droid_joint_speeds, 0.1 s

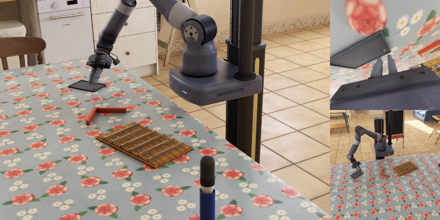R joints 62 63 78 50 60 58, 413 -344 39, 53 43 -74, -49 86 15, 17. Torso joints 499. Base. Camera 1001 1652 773, -39 -83 -40, -90 44 -3

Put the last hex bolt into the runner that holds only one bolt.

[-0.01, 0.04, -0.02, 0.01, -0.02, -0.02, 0.85, 0.000, 0.000, 0.000, 0.00]
